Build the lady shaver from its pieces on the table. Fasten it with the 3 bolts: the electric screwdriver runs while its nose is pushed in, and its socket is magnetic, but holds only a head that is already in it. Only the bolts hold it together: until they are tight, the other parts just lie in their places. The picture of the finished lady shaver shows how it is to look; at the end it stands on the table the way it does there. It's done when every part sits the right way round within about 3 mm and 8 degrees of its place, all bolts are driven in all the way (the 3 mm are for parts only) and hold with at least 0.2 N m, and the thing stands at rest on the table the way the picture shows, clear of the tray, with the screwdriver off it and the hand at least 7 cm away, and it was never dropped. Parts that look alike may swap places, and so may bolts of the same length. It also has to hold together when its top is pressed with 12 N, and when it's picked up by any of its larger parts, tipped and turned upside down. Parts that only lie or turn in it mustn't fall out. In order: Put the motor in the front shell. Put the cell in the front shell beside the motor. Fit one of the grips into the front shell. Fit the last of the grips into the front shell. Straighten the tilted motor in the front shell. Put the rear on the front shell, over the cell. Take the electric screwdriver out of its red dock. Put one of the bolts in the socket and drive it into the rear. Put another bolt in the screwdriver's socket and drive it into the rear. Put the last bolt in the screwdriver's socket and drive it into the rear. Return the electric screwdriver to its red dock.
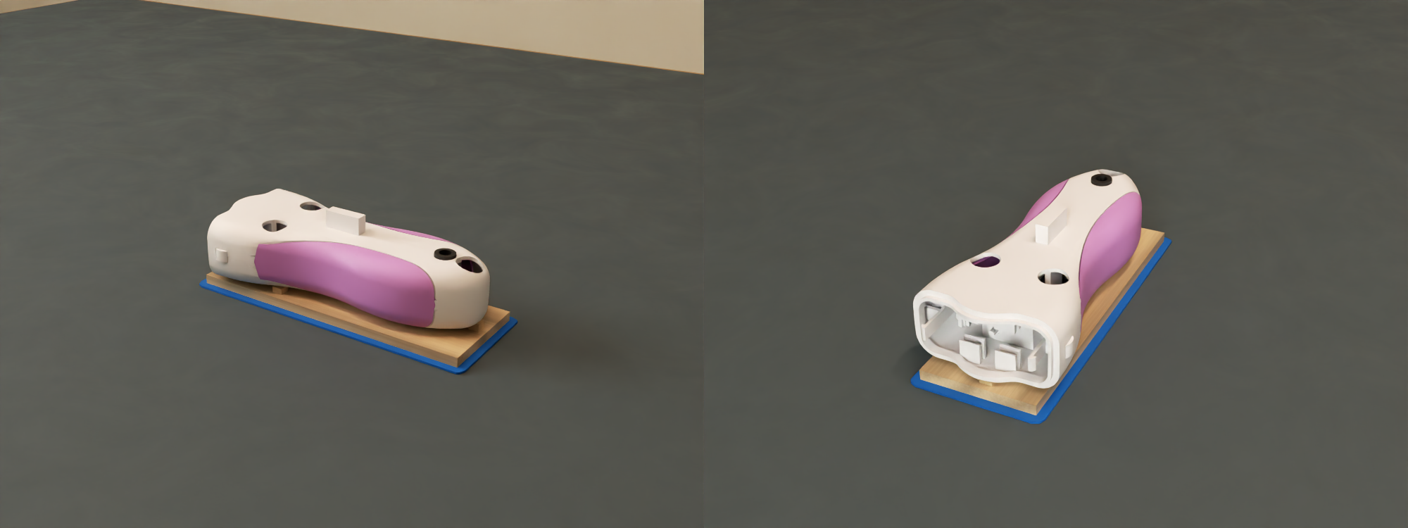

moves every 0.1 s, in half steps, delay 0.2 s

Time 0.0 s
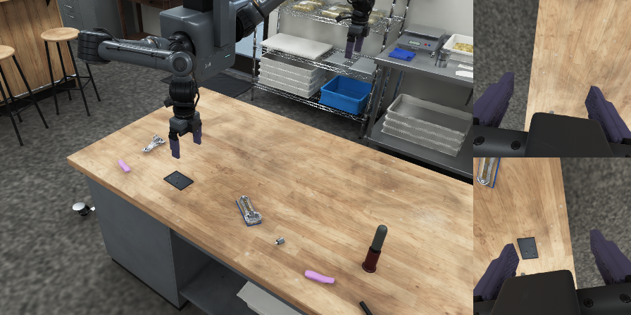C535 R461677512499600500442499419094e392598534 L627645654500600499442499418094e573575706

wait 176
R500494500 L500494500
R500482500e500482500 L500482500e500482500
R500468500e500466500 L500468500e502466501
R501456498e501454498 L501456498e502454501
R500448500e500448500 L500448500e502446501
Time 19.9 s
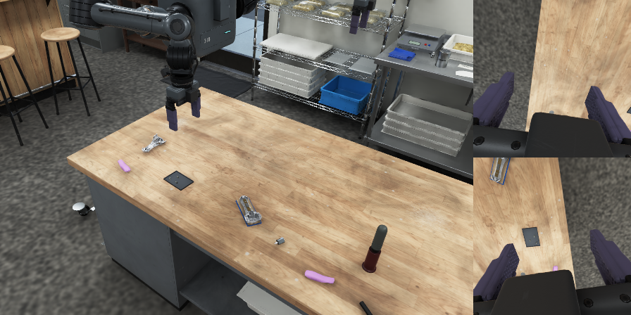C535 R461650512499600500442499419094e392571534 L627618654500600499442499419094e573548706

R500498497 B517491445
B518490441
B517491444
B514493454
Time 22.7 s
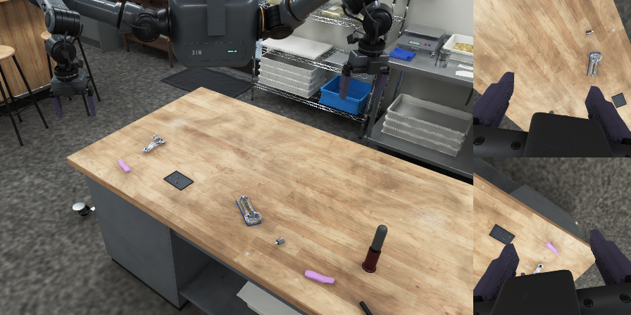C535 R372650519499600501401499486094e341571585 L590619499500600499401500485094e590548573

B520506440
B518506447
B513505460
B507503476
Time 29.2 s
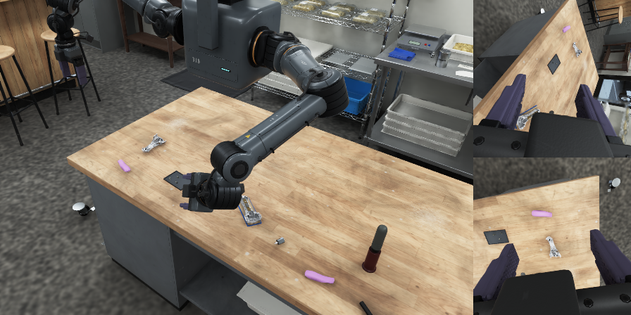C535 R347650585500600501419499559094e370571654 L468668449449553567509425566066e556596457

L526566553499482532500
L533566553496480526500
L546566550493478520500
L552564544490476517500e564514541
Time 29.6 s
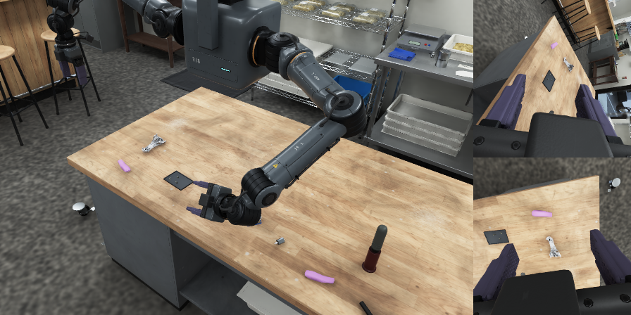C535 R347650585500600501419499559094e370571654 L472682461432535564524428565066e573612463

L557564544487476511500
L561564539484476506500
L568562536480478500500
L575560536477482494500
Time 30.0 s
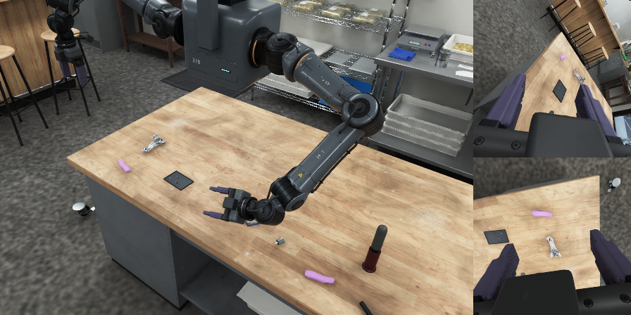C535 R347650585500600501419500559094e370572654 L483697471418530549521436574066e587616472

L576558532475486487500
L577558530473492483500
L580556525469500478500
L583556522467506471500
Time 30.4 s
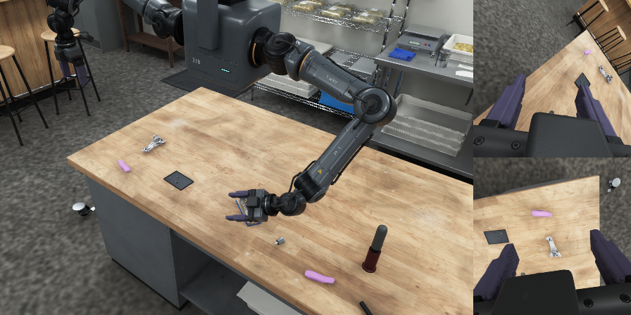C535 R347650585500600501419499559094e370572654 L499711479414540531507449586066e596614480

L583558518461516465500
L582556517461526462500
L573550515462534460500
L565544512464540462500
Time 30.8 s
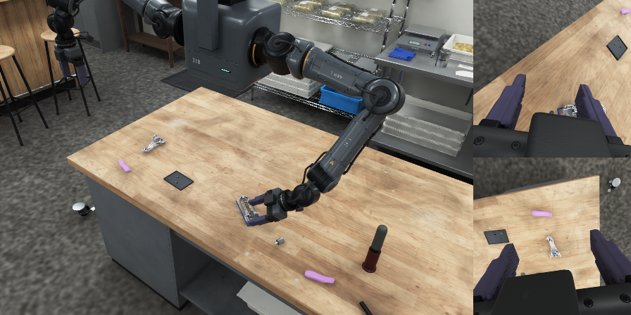C535 R347650585500600501419499559094e370572654 L517723484426564521504473596066e602610486

L554536507465546463500
L548530502470548463500
L540528502471550465500
L533528502472552467500
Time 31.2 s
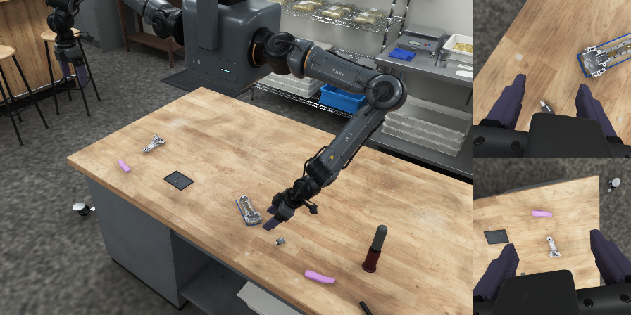C535 R347650585500600501419499559094e370572654 L532733487454587517529496596066e604608487

L529526501475554470500
L524526500478554469500e466526468
L518536498480546473500
L512546497484536481500
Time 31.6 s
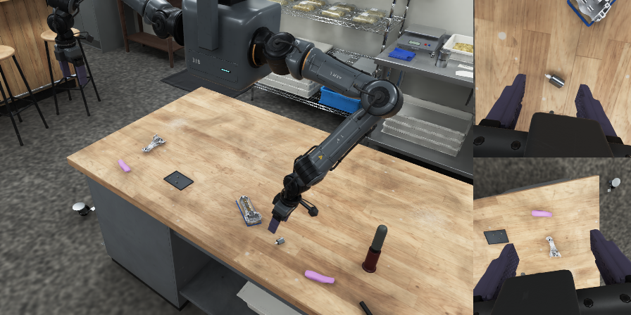C535 R347650585500600501419499559094e370572654 L541740487484598509564503577066e600612484

L507548500493520490500
L501538498
L500520497
hold
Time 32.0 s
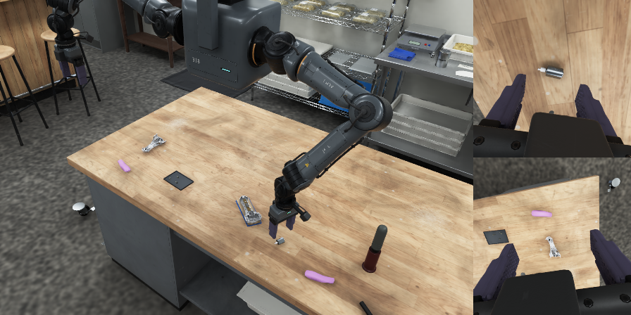C535 R347650585500600501419499559094e370571654 L544749487500600501583500556066e592619477

hold
hold
hold
hold
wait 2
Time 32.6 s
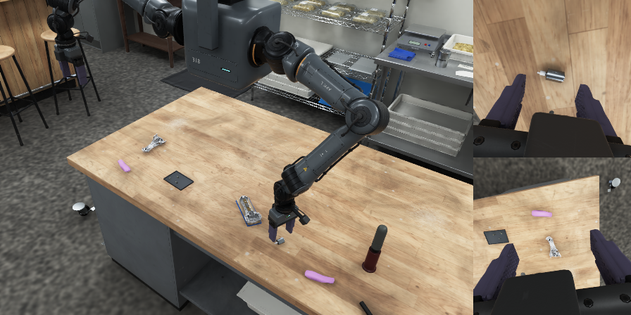C535 R347650585500600501419499559094e370571654 L544751487500600500583500556066e591621477

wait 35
L500500500498498499500
L500498500498486499500
L499494502500472500500
L500490500500456500500
L500486500500444500500
L502486501502438501500
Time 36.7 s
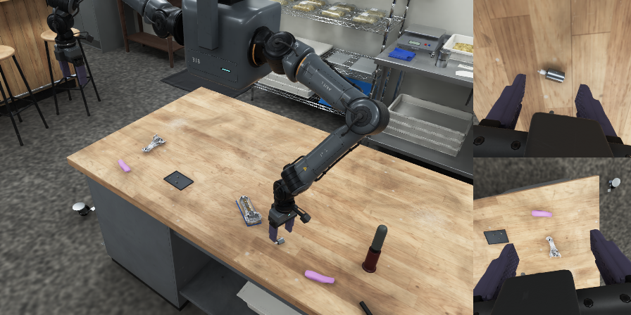C535 R347650585500600501419499559094e370571654 L544751487500600500576500565066e591621477

L502486501502436501500
L500486500500436500500
L500486500501434498500
L500486500501434498500
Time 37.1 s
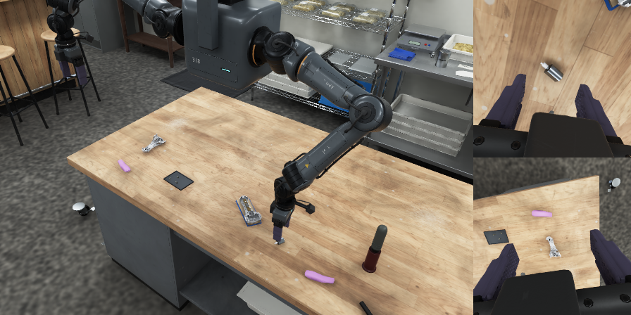C535 R347650585500600501419499559094e370571654 L544748487499600500539500592066e593619478

L500486503500436500500
L499486502500436500500e504488501
L500488500500436500500
L498504499500446500500
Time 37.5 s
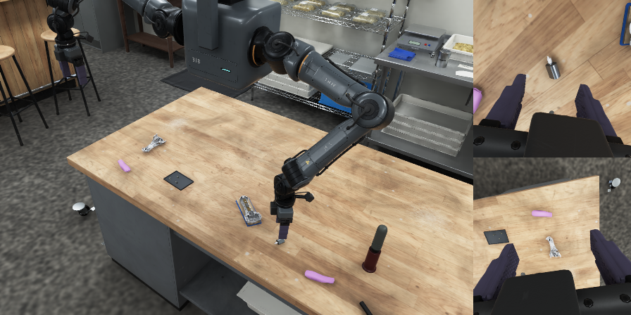C535 R347650585500600501419499559094e370571654 L544744487500600500489500599066e595618480

L500524500500460500500
L498534499500478500500
L500534500
L501522498
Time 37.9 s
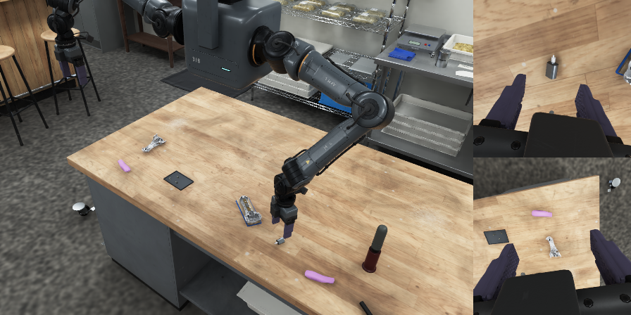C535 R347650585500600501419499559094e370571654 L544746487500600500450500587066e594618479

hold
L500500500
hold
hold
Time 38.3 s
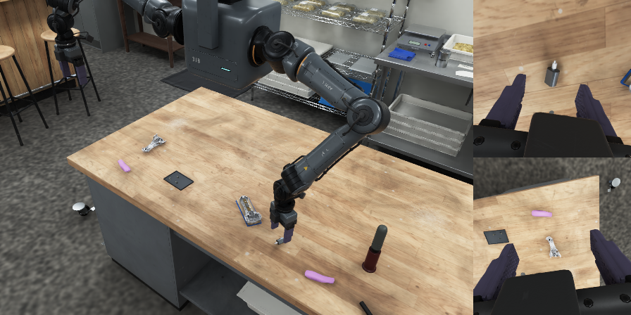C535 R347650585500600501419499559094e370571654 L544750487500600500448500585066e592621478

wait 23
L500508500500500500497
L498524499500502500500
L498536499
L497538500
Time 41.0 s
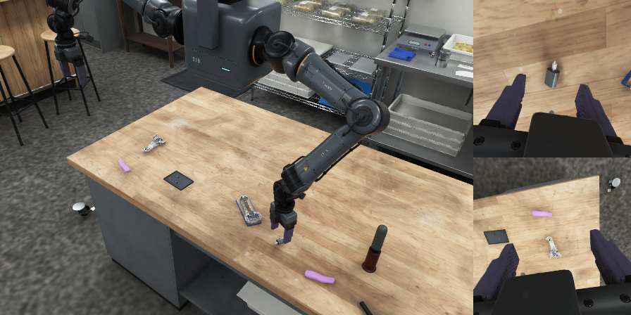C535 R347650585500600501419499559094e370571654 L544752487500600500448500585066e592621478

L499532502e480520490
L500524503500500500497
L500516500
L502508501500500500497
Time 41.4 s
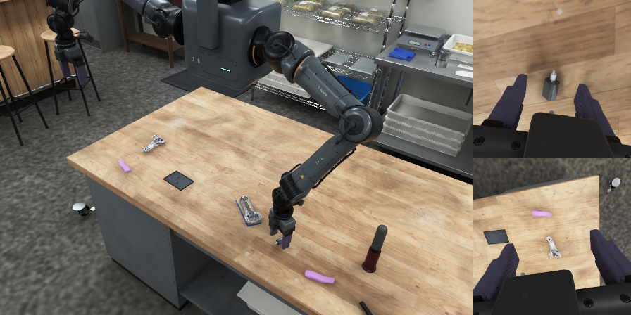C535 R347650585500600501419499559094e370571654 L544760487500600500449500586060e587627476

hold
L500498500500500500497
hold
L501500498500500500497
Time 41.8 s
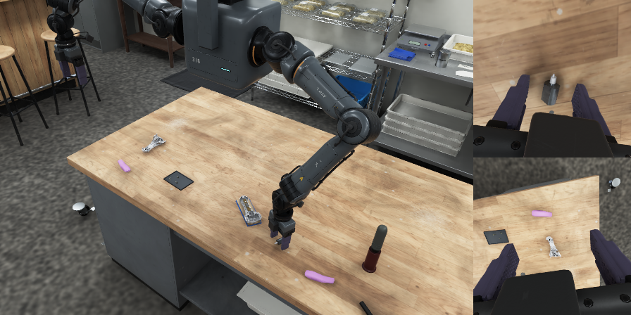C535 R347650585500600501419499559094e370571654 L544761487500600500449500586054e586628476

hold
L500500500500500500497
hold
L500500500500500500497
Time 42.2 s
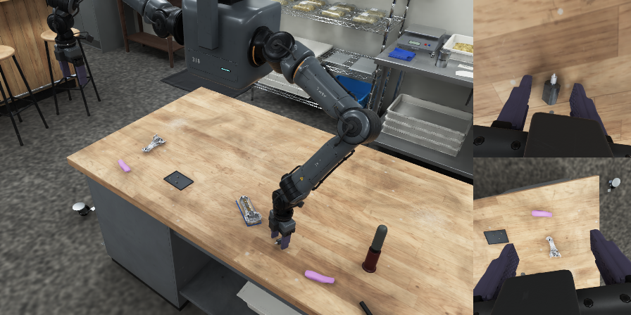C535 R347650585500600501419499559094e370571654 L544761487500600500449499586048e586628476

hold
L500500500500500500497
hold
L500500500500500500497
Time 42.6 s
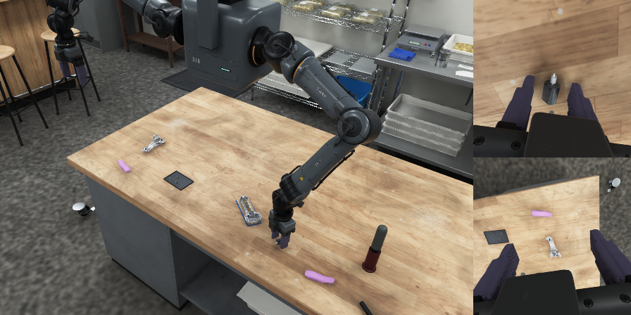C535 R347650585500600501419499559094e370571654 L544761487500600500449499586042e586628476

hold
L500500500500500500497
hold
L500500500500500500497
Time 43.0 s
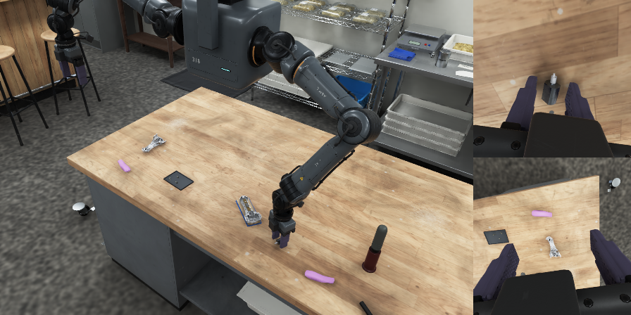C535 R347650585500600501419499559094e370571654 L544761487500600500449499586036e586628476

hold
L500500500500500500497
hold
L500500500500500500497
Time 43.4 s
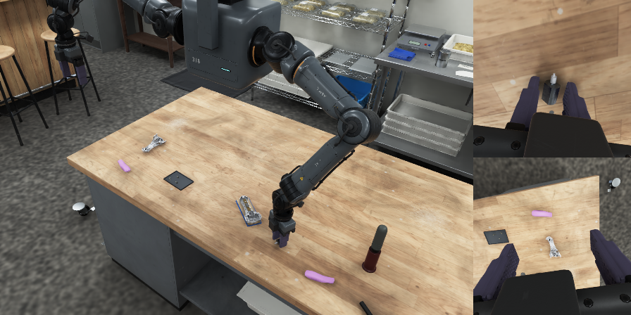C535 R347650585500600501419499559094e370571654 L544761487500600500449499586030e586628476

hold
L500500500500500500497
hold
L500500500500500500497
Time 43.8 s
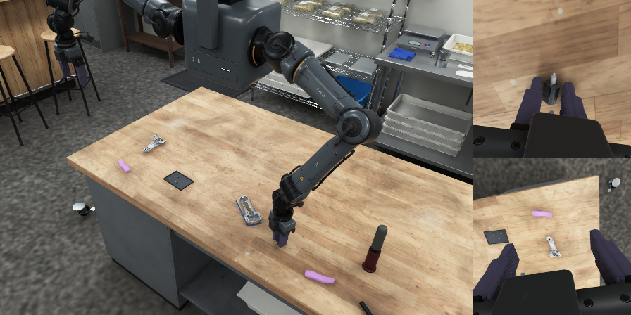C535 R347650585500600501419499559094e370571654 L544761487500600500449499586024e586628476

hold
L500500500500500500497
hold
L500500500500500500497
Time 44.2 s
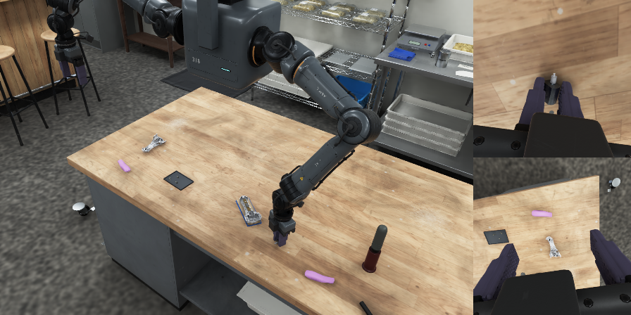C535 R347650585500600501419499559094e370571654 L544761487500600500449499586020e586628476

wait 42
L500492500
L500478500
L498462499
L500450497
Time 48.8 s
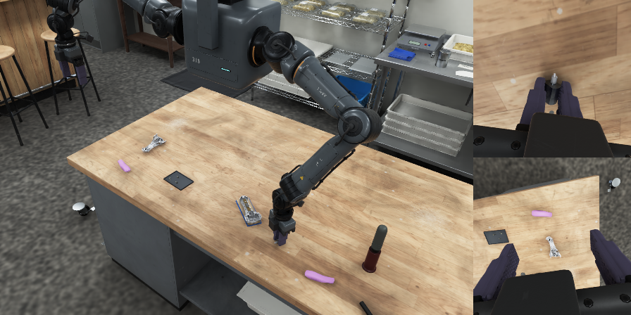C535 R347650585500600501419499559094e370571654 L544760487500600500449500586020e587627476

L490442497498500503500
L474440496497500508500
L449456493495500514500
L421480490493500520500
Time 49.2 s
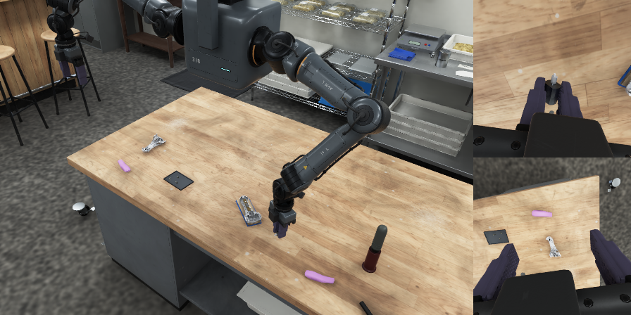C535 R347650585500600501419499559094e370571654 L542748487498600499449500586020e592621478

L404494490493500524500
L401496488493496527500
L402492489492494529500e476520485
L403490492492492529500
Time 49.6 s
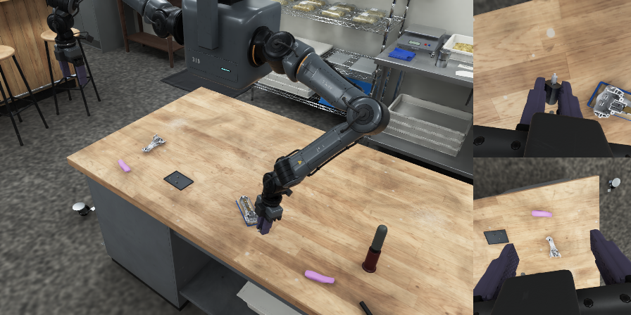C535 R347650585500600501419499559094e370571654 L524744484482598494449496586020e591621477

L403486492493490527500
L403482495495488528500
L403480495496484529500
L409482494496480529500
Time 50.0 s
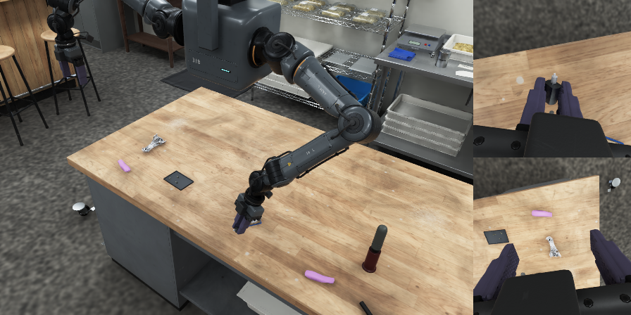C535 R347650585500600501419499559094e370572654 L502741482463592487444489582020e586626474

L408482488496476529500
L406480484497472528500
L412480479499468526500e455542497
L423480474500464524500
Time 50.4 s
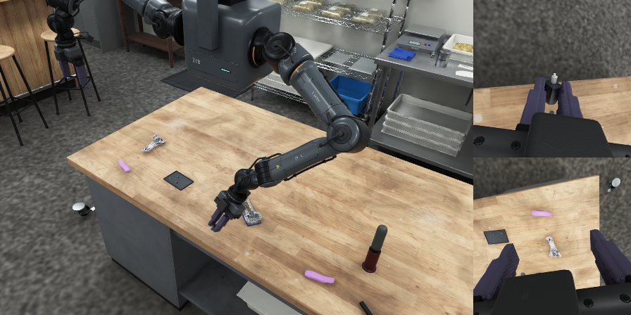C535 R347650585500600501419499559094e370571654 L481737480447581477435478573020e579634473

L441484475500468520500
L458486483501474516500
L477492491500484510500
L490496497
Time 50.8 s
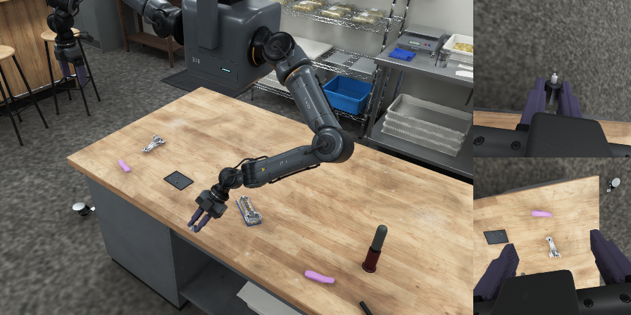C535 R347650585500600501419499559094e370571654 L466733475441572463424466555020e570642473

hold
hold
hold
hold
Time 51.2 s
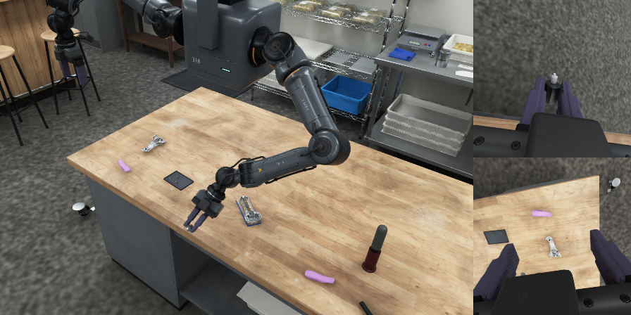C535 R347650585500600501419499559094e370571654 L463732474441570460422464552020e568645474

hold
B500500502
B500500508
B500500519
B500500530
B501500541
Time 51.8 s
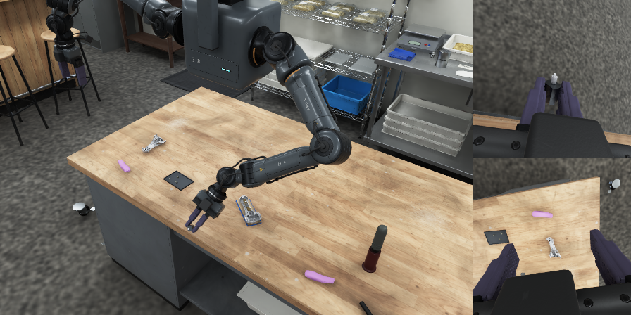C535 R347650583500600501418499557094e369571653 L465732474442570459421464550020e569645474

B501499550
B501499558
B501500564
B501500570
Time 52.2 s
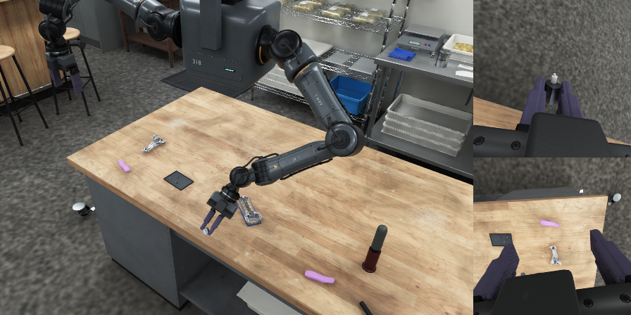C535 R348650562500600501411499545094e361571637 L480732471448570452415464539020e582645484

B501500574
B501500576
B501499576
B501499575
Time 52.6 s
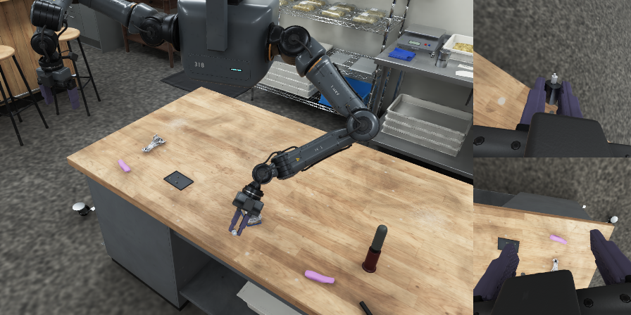C535 R356650531500600501403499525094e352571608 L505732470460570442409464519020e601645505

B501500572
B501500568
B501500562
B500500554
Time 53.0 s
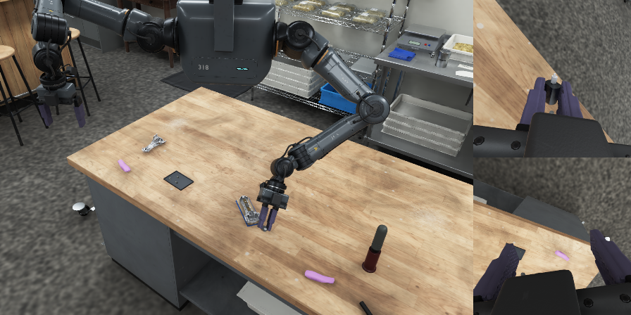C535 R371650501499600501400499502094e350571574 L530732476474570434407464498020e615645532

B500500545
B500499536
B501499526
B501500514
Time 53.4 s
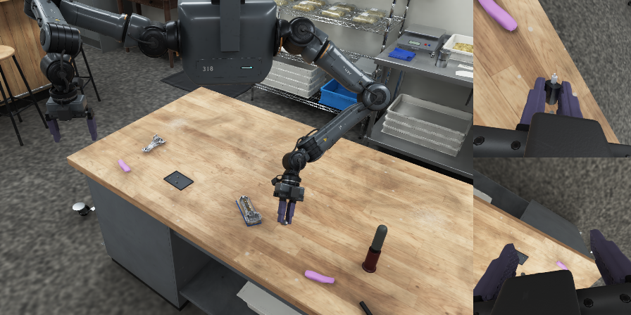C535 R385650483499600501401499486094e354571550 L547732483485570431408464483020e622645554

hold
hold
hold
hold
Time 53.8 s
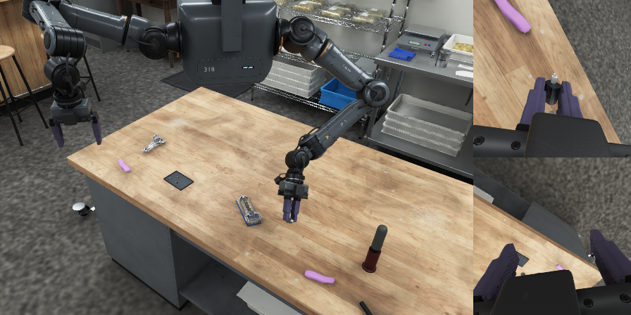C535 R389650478499600501402499482094e355571543 L550732485487570430409464480020e623645560

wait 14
R500500500500500500460
R511508508499492494500e496506509 L493500507501504508500
R528522523499484484500e491508526 L481498516502510518500
R549534531497474476500e494500535 L473498527502518531500
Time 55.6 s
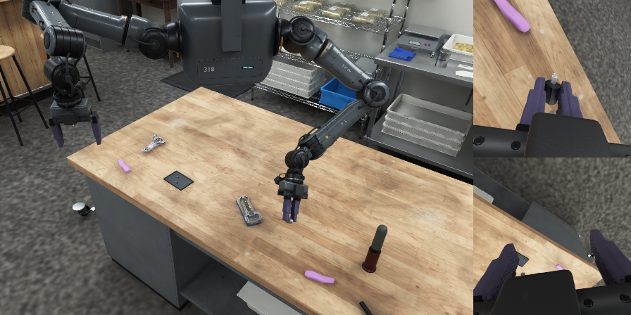C535 R389650478499600501402499482094e355571543 L550732485487570430409464480020e623645560

R566542535495464469500e493502537 L464498536506524543500
R575546539493460465500 L461492541506528551500
R580546540491460464500 L458490541504530552500
R582548537489462467500 L456492545506530553500
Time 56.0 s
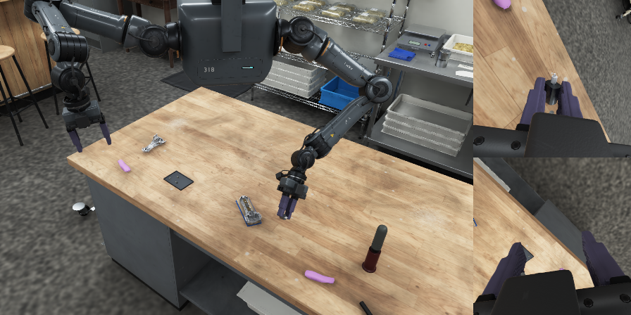C535 R399657485516599500408515463067e354572550 L544732491464566435418444490020e626641564

R581548531487464471500 L453490542506530553500
R585548526485464472500 L458490539504528550500
R587546523484466474500 L464492536505526545500
R585546522486468475500 L475494529504520535500
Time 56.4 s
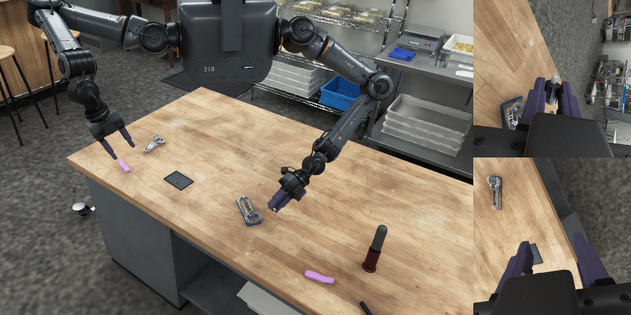C535 R417668493539592501429531437054e351577553 L534730500427546449445416502020e627641566

R585548519485470477500 L482496522501514526500
R585546519484470478500 L491498513500508514500
R584542521482472480500
R584542516481474482500
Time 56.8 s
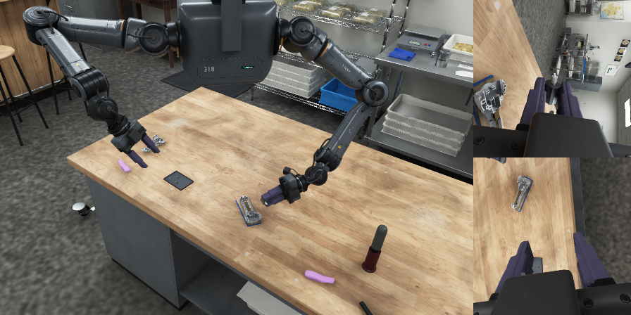C535 R437678498556583503454534418054e350589546 L527728507410525463471405507020e623647565

R584542513481474482500
R583544511481474482500
R583548508482476484500
R584546506482476484500
